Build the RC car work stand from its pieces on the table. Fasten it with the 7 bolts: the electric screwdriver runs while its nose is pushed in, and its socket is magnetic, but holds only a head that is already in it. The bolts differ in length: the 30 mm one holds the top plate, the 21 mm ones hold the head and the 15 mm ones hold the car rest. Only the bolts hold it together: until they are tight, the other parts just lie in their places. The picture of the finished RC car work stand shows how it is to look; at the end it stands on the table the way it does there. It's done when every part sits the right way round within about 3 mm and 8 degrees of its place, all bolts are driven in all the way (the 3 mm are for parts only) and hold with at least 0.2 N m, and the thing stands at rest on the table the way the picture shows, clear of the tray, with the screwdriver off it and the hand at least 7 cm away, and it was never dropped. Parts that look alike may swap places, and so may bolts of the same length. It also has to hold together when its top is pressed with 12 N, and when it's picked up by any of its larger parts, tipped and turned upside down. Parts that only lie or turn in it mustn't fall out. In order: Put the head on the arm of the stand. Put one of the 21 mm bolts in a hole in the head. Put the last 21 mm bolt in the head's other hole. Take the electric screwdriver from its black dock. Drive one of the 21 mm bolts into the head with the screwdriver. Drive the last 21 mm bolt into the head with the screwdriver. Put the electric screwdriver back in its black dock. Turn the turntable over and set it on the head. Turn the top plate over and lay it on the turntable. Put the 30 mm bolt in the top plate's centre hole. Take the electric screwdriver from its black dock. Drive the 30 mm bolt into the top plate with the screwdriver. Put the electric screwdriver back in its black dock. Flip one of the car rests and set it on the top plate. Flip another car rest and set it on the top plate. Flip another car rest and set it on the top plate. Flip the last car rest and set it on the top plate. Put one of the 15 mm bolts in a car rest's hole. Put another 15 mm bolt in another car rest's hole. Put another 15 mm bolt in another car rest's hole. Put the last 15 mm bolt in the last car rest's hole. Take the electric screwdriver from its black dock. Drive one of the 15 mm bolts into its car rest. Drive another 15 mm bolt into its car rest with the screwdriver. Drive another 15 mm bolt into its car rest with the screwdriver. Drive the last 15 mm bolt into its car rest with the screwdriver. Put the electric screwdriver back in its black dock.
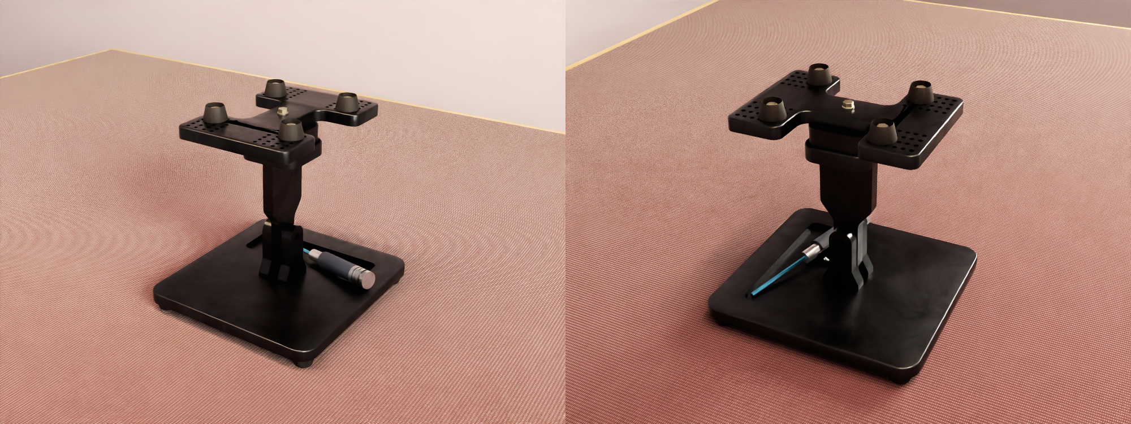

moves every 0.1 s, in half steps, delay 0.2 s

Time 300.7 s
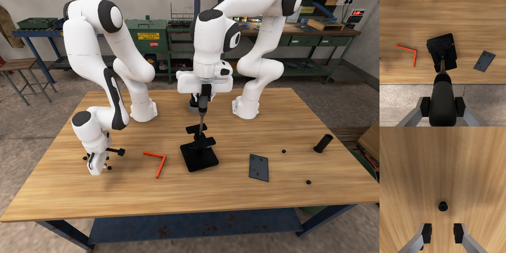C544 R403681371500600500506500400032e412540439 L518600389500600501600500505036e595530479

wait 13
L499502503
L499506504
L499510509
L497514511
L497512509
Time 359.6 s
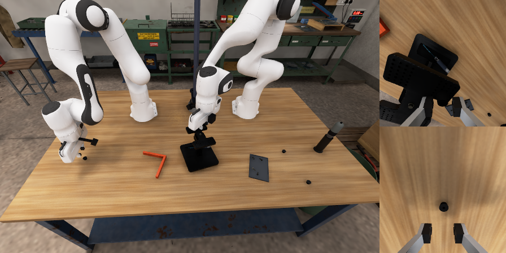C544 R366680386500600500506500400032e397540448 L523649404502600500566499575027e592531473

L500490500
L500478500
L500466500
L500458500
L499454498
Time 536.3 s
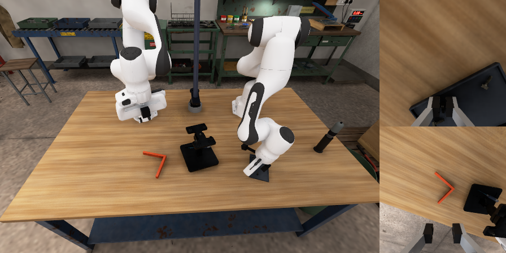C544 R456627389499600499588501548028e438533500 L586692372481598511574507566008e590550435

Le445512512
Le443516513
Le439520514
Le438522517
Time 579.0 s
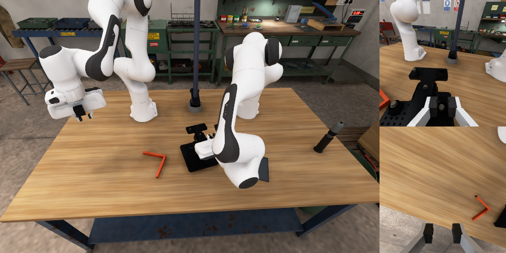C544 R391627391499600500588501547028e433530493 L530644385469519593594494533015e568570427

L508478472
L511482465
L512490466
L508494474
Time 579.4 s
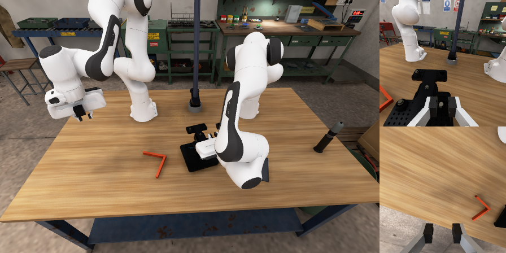C544 R390627391499600500588501547028e433530493 L531640382469519593594495533015e570570426

L504498486
L503498495
hold
hold
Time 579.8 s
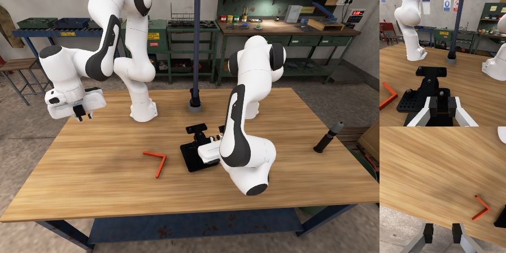C544 R391627391499600500588501547028e434530493 L533639376469519593594494533015e572573423

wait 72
L504496494499500503500
L508492487494502506500
L520488472484506516500
L530486458475512525500
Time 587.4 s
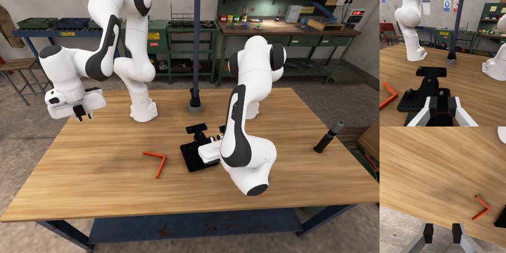C544 R391627391499600500588501547028e433530493 L533638376469519593594495533015e572574423

L545488445463518536500
L553492438455526547500
L558498434448532553500
L562504435446536554500e517498494
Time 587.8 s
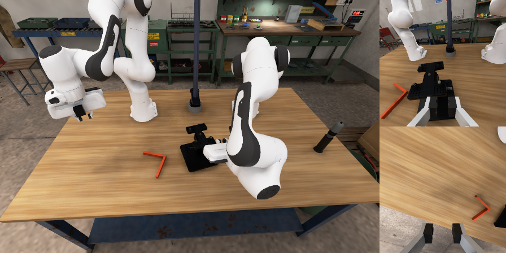C544 R391627391499600500588501547028e433530493 L539636368472530591596517524015e576574420

L563508437448542551500
L562510439449546549500
L563514443450550546500
L562514445451554544500
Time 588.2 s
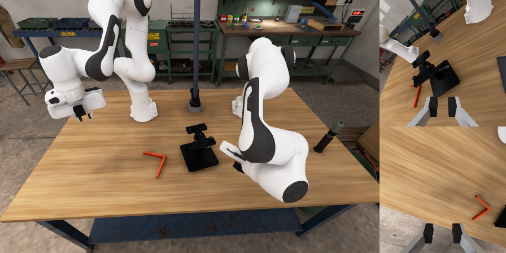C544 R390627391499600500588501547028e433530493 L550636356477550583585552492015e580574418

L562516452455560542500
L563516456456564540500
L561518461460566537500
L556520464463570534500
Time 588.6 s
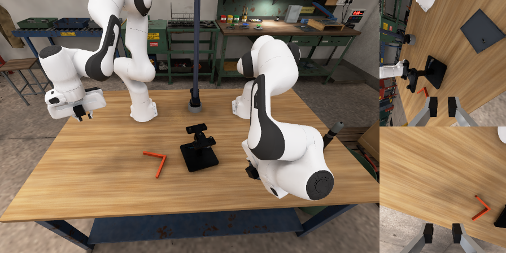C544 R390627391499600500588501547028e433530493 L565639343486573567545565439015e584571419

L554526471466574530500e501468521
L547528478467576528500
L542534488470578525500
L542536494474580523500
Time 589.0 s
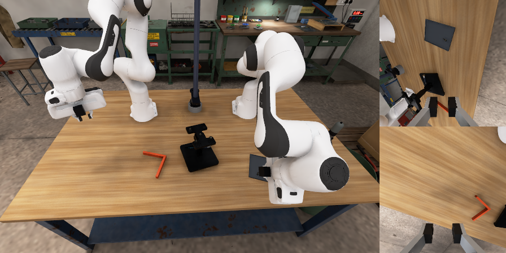C544 R390627391499600500588501547028e433530493 L577644335494586551489550414015e586565422

L534542506478582522500
L529546516479584520500
L520552529483584518500
L517556539487584517500e506468530
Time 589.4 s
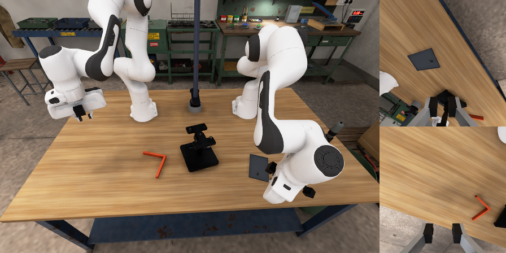C544 R390627391499600500588501547028e433530493 L586651333502594535434528430015e588558427

L513564551489584516500
L506568561492582513500
L506570568494576513500
L501568571496568512500
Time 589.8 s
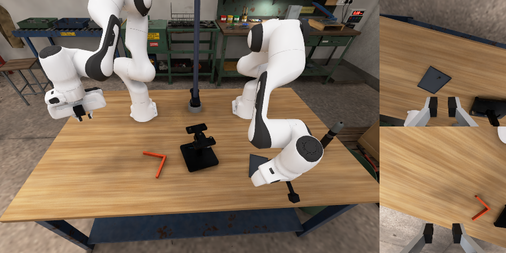C544 R390627391499600500588501547028e433530493 L590663341507597522402511481015e590552432

L503562565497556509500
L500556555499544509500
L501544540500528506500
L499532528501516504500
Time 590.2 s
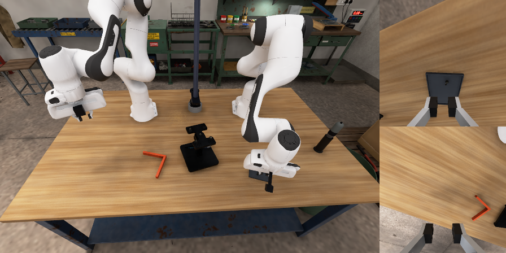C544 R390627391499600500588501547028e433530493 L590677355508599515405503532015e593548435

L498516513
L499506504500502500500
hold
hold
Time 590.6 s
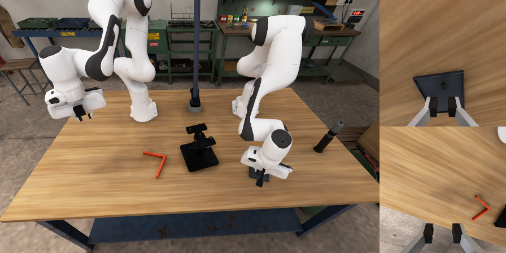C544 R391627391499600500588501547028e433530493 L590684361507599514411500546015e594549435

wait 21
L500502500
L498512501
L499524503
L499532503500502500500
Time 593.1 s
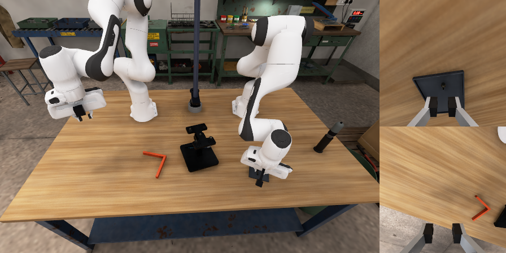C544 R391627391499600500588501547028e433530493 L590684361507599514411500546015e594549435

L500532500
L500528500e511516482
L502518499
L502510499
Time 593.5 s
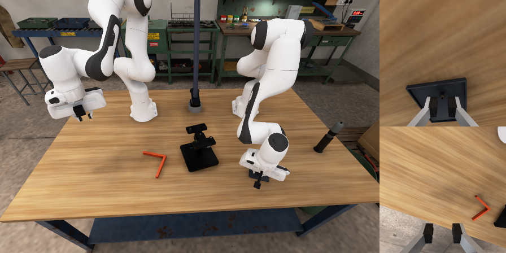C544 R391627391499600500588501547028e433530493 L590690361507599514411500547015e593552431

Le511502496
hold
L500500500
hold
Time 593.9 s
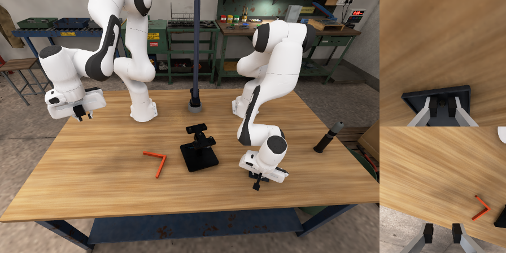C544 R391627391499600500588501547028e433530493 L590693361507599514411500546015e595554429

L500500500500500500496
hold
hold
L500500500500500500497
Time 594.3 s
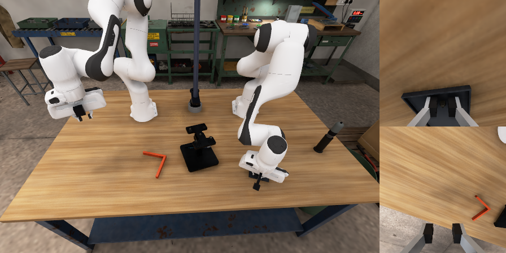C544 R390627391499600500588501547028e433530493 L590693361507599514411500546015e596554429

hold
L500500500500500500497
hold
hold
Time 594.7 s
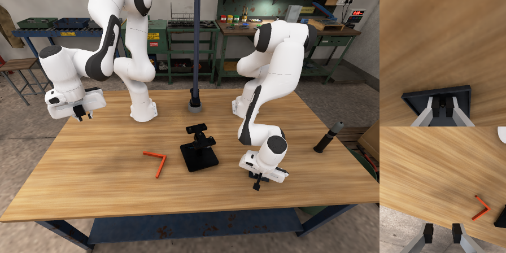C544 R391627391499600500588501547028e433530493 L590693361507599514411500546008e596554429

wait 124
L500498500
L500494500
L498484501500498500500
L496466501500496500500
L495448504497492499500
L490430508495484497500
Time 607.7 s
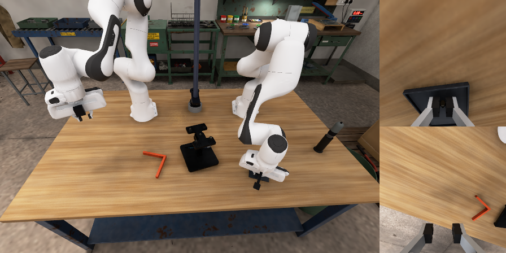C544 R391627391499600500588501547028e433530493 L590690361507599514411500546008e596553430

L482420516494476496500
L473412522492468494500
L466414530490464495500
L459416535487464494500
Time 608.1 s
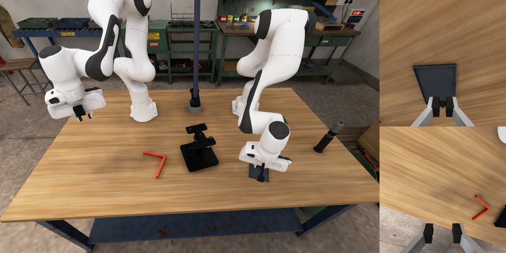C544 R390627391499600500588501547028e433530493 L587675364508599511406504533008e597544440

L453420541487466494500
L450422544485468494500
L448426545482470496500
L444430548480472496500
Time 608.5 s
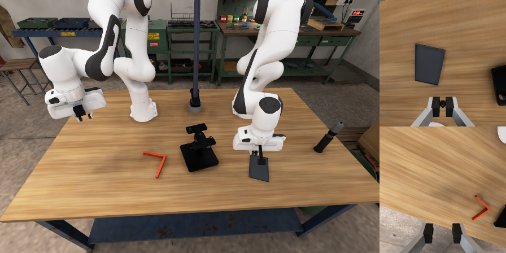C544 R390627391499600500588501547028e433530493 L578658371510599503401510507008e598535457

L441434549477474495500
L439440550473478496500
L435444551471482495500
L433446552467484496500
